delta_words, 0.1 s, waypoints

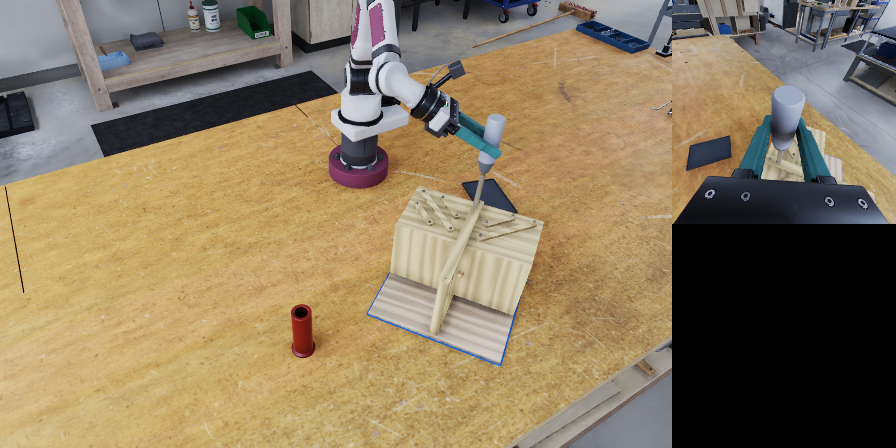R 308 549 836, 86 49 -16, -18 -1 -98, 33. Camera 880, 1 67 74, 100 -1 0

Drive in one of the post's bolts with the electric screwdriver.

R right 1 down 3 away 1 tipaway 1 close 33
